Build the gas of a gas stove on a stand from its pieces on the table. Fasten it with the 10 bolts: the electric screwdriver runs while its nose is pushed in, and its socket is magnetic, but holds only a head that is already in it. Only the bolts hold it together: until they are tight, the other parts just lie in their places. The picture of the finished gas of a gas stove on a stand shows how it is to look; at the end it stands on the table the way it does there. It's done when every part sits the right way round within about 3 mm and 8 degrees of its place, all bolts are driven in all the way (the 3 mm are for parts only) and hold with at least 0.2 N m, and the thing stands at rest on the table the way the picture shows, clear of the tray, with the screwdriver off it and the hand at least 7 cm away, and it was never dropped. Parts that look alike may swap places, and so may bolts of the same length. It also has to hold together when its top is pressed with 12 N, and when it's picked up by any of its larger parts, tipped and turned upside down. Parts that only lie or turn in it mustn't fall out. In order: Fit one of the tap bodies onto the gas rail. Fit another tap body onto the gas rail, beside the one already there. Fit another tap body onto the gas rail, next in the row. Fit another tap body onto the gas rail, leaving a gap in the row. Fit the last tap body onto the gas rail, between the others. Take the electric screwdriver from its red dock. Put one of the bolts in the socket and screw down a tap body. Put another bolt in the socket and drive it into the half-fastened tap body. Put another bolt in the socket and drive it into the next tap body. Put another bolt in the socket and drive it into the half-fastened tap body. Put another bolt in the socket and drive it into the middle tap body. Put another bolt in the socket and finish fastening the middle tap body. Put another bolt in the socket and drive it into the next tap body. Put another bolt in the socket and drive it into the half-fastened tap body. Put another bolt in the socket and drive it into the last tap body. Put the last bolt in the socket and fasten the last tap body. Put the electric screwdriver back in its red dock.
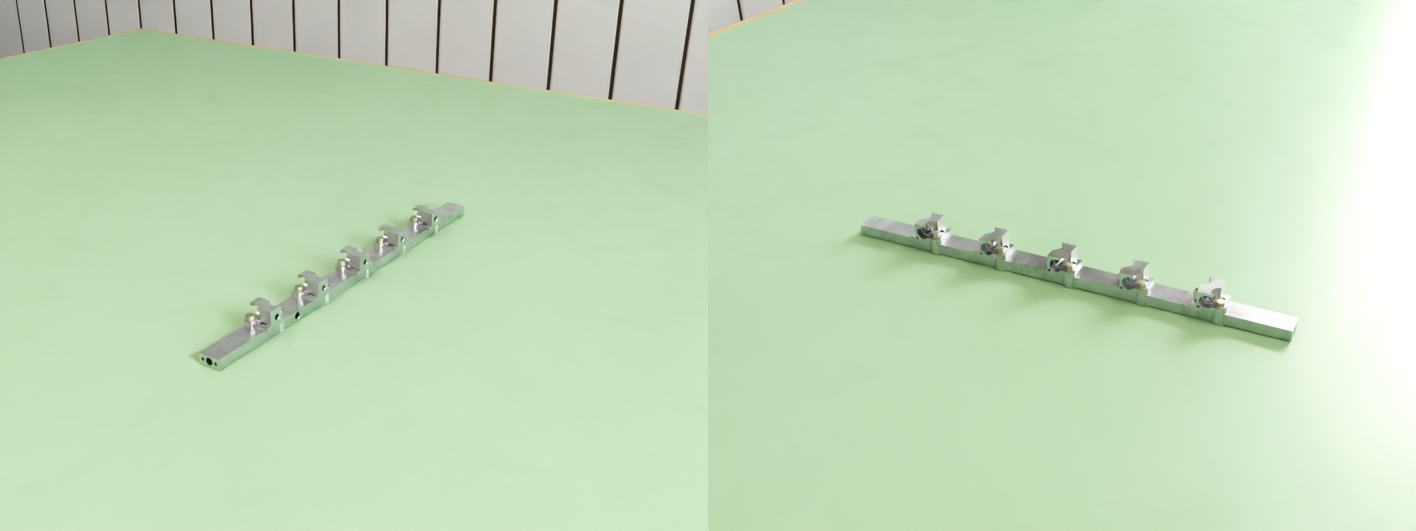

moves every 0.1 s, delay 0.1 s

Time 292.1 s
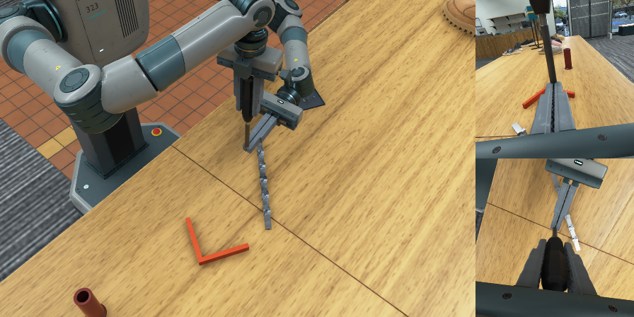C553 R506682422500600500591500458029e432640389 L506718422444512418418500557002e536713562

hold
R498499499
R498499498
R499499498
R501499499 L498498500
R501500501
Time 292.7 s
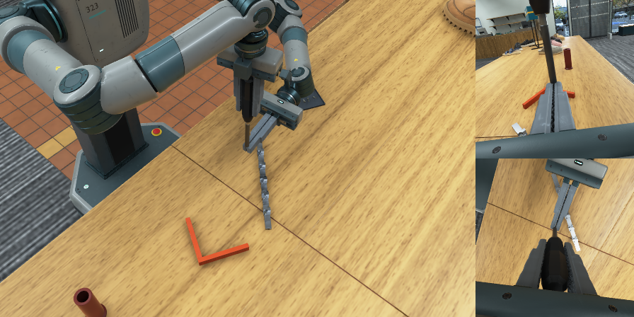C553 R506682422500600501591500458029e432640388 L506718422444512418418500557002e536713562

R500500504
R498499504
R496499503
R496499500
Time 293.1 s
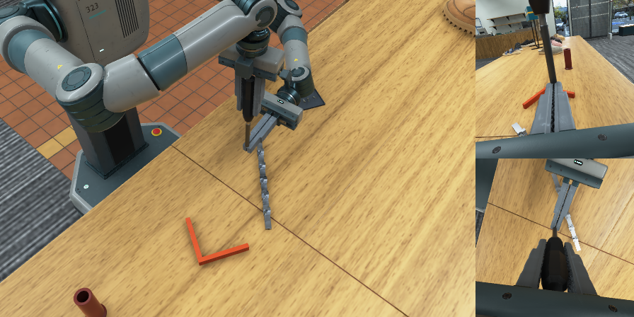C553 R506682423499600499591501458029e433640389 L506718422444512418418500557002e536713562

R496499498
R498500497
R500499498501501500500
R501499500500508500500
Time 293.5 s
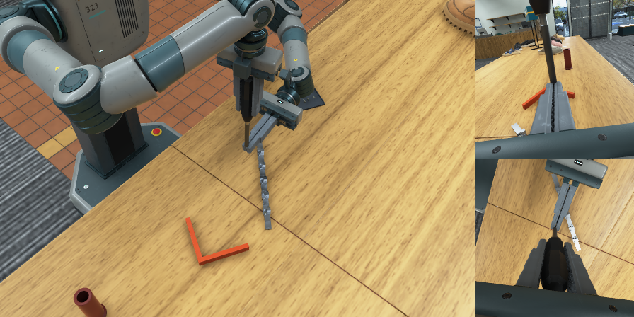C553 R506682422500600500591500458029e432640388 L505718422444512418418500557002e536713562

R500499501500516500500
R500500502499523500500
R499500502500526499500
R498499502500527499500
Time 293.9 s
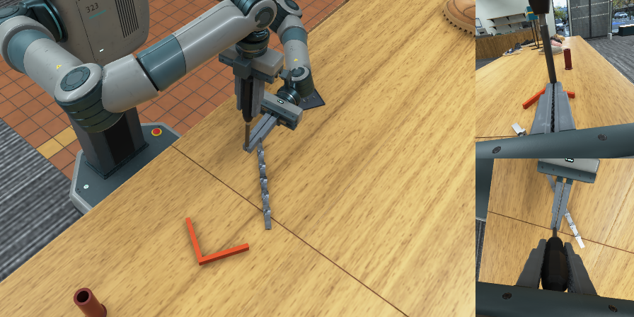C553 R506682422499600500583501444029e432639389 L506718422444512418418500557002e536713562

R497499501500527499500
R497500501500527499500
R498500500501527499500
R499500499501527500500
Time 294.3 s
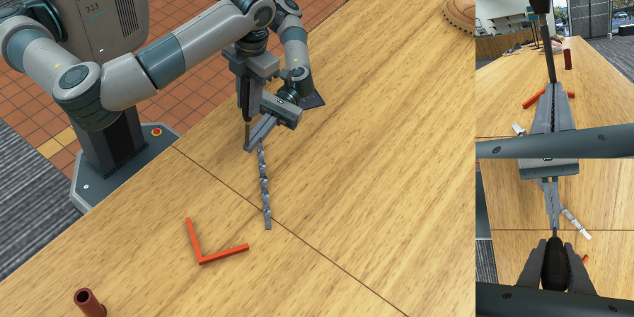C553 R506682423500600500564500423029e432638389 L506718422444512418418500557002e536713562

R499499499501528500500
R500499501500528500500
R499500502500527499500
R498500502500527499500
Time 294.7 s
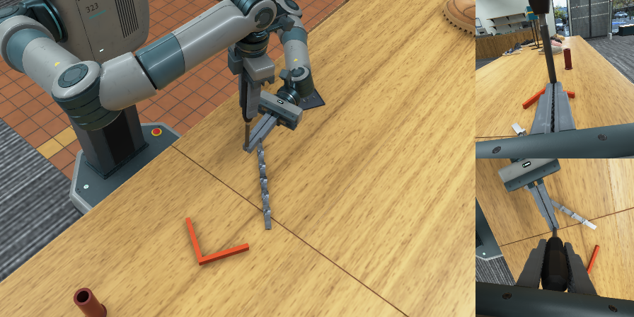C553 R506682422499600500539501408029e432638389 L506718422444512418418500557002e536713562

R498500502500527499500
R498499501500527499500
R498499500501526499500
R499499500501519499500
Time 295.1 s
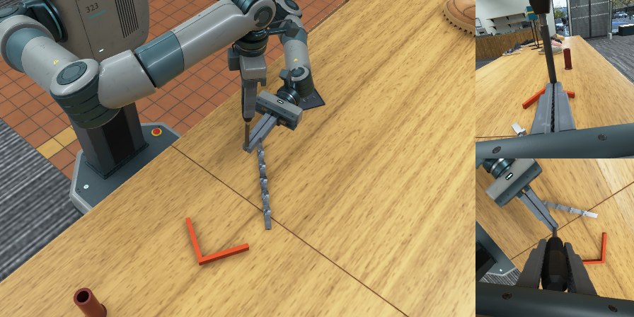C553 R506682423499600500511500401029e431637389 L506718422444512418418500557002e536713562

hold
hold
R499499501500502500500
hold
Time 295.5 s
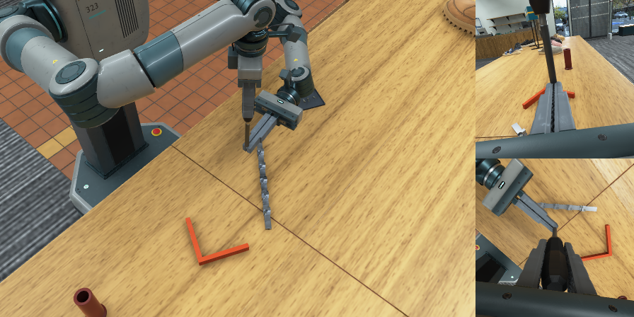C553 R506682422500600500498500400029e431636389 L506718422444512418418500557002e536713562

hold
Re503511499
R498499499 L498500500
R498499498501500499500e499504498 L498503501
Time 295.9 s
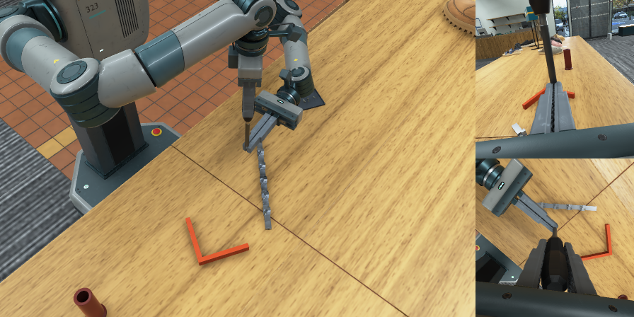C553 R506682423499600500498500400029e431636389 L506718422444512418418500557002e536713562

L500503503
R498498498 L503502505501500500500
hold
L503500504
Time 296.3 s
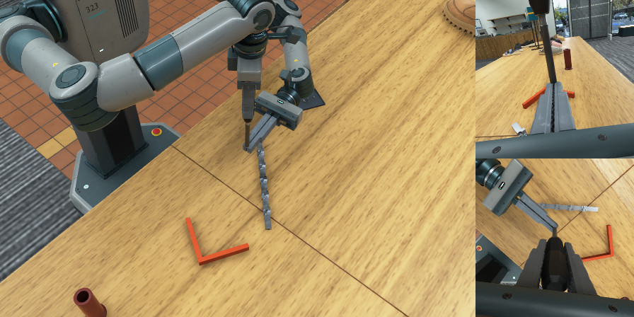C553 R506682422500600502498502400029e431638388 L506718423444512418418500557002e535714562

hold
hold
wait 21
L500502502
L501504503500500500500
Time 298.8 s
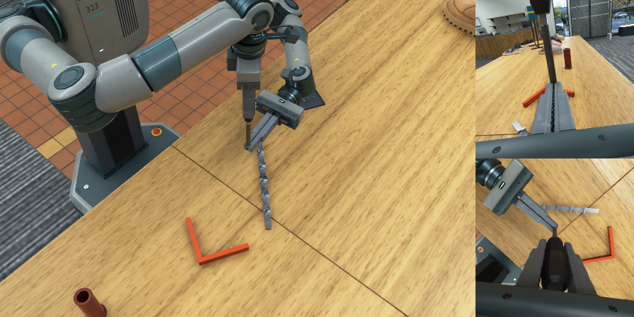C553 R506682423501600503498503400029e430638388 L507718423443512418418499557002e535713563

L501504503499500500500
L502503503
L501501503
hold
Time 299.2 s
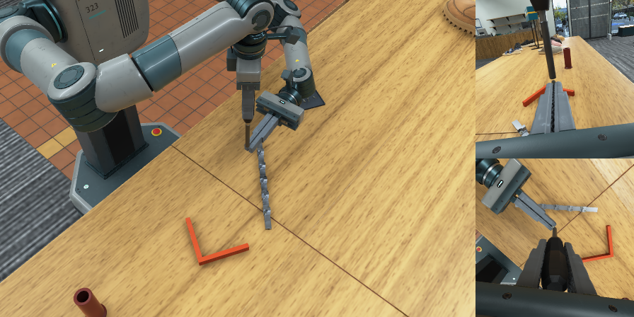C553 R506682422500600501498501400029e430638388 L507719424443511418418500557002e535714563

hold
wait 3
L499499500
R499498501
R501499504
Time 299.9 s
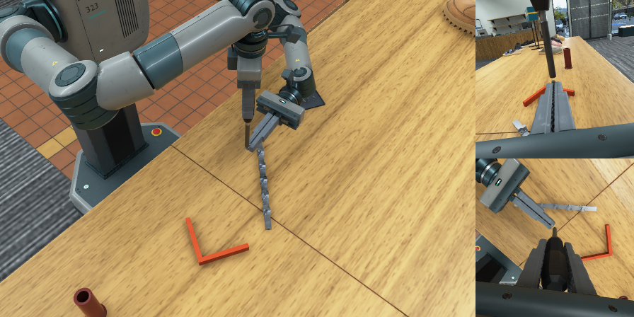C553 R506682422500600501498501400029e431637388 L507719424443511418418500557002e535714563

R502499506
R501500507
hold
R500500502
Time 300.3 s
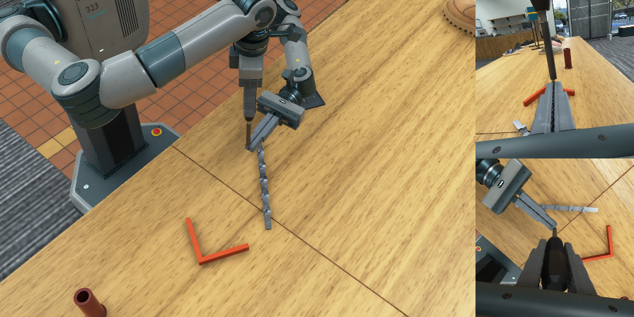C553 R507682424500600501498501400029e432637389 L507719424443511418418500557002e535714563

hold
R500500501
R499500502
R499500502
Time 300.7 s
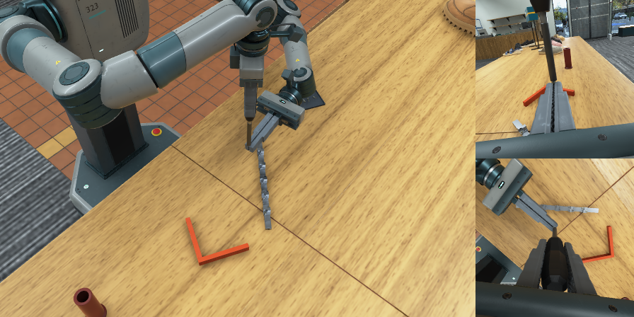C553 R507683424500600501498501400029e432637389 L507719424443511418418500557002e535714563

R500500501
R499500501
R498500501500498500500
R498499500500491500500
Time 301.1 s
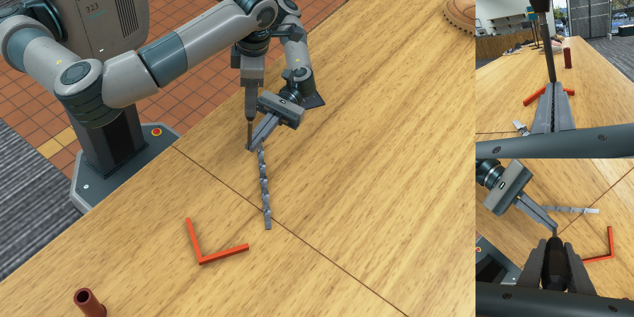C553 R507683424500600501498501400029e432637390 L507719424443512418418500557002e535714563

R498499500500483500500
R499498500500477500500
R499499501500474500500
R498499501500473500500
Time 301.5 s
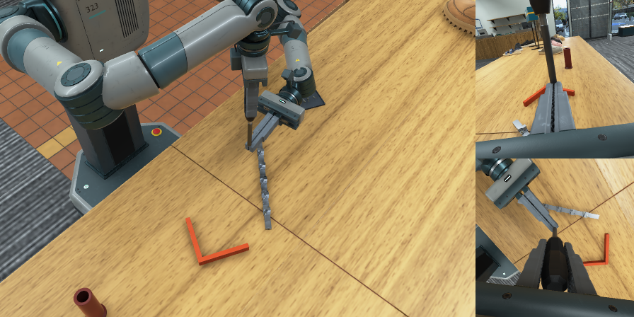C553 R507683424500600500514500401029e432638390 L507719424443511418418500557002e535714563

R497499501500472500500
R497499500500472500500
R497500499501472500500
R499500498501473501500
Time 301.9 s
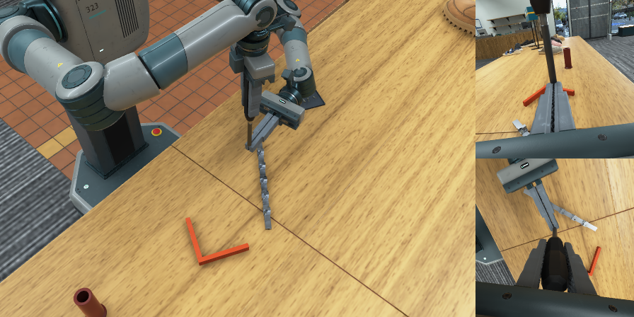C553 R507683424500600500542500409029e433639390 L507719424443511418418500557002e535714563

R499500499501473501500
R500500500500473501500
R499499501500473500500
R498499502500473500500
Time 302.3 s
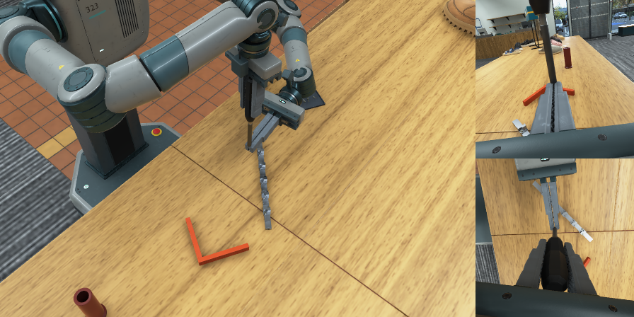C553 R507684424500600501566501425029e433640390 L507719424443512418418500557002e535714563

R497499501500473500500
R497499501500472500500
R498499500500475500500
R498499500500482501500
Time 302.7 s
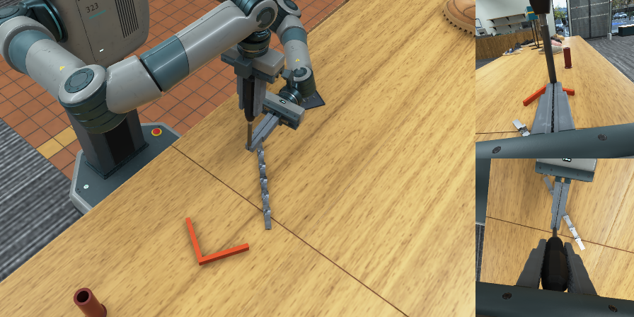C553 R507683424500600500585500447029e433641390 L507719424443512418418500557001e535714563

hold
hold
R498499500
hold
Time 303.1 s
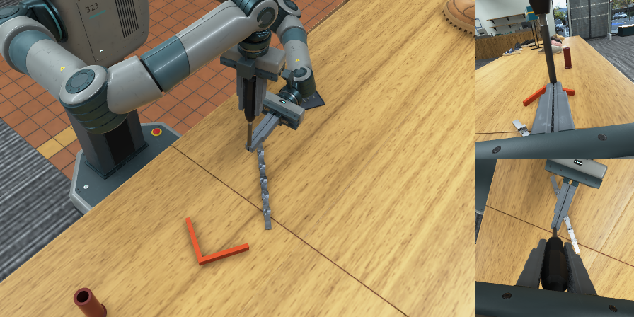C553 R507683424500600500591500458029e434641390 L507719424443512418418500557001e535714563

hold
L499498500
R498499499
R497499498
R499499498
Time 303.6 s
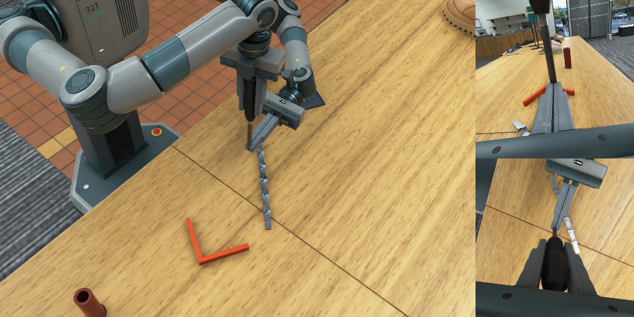C553 R507683424500600500591500458029e434641390 L507719424443512418418500557001e535714563

R500499499
R500499501
R500499503
R498499503
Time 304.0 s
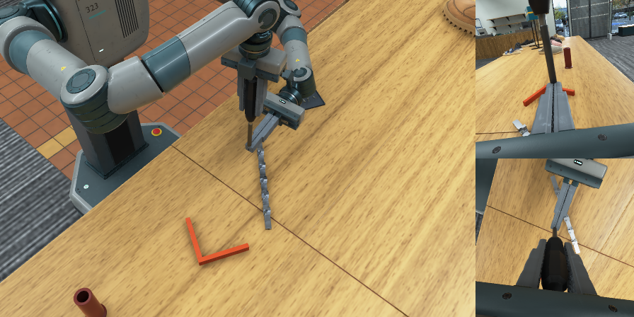C553 R508683424499600500591501458029e434641390 L507719424443512418418500557000e535714563

R495498502
R495498500
R495499498
R498499497
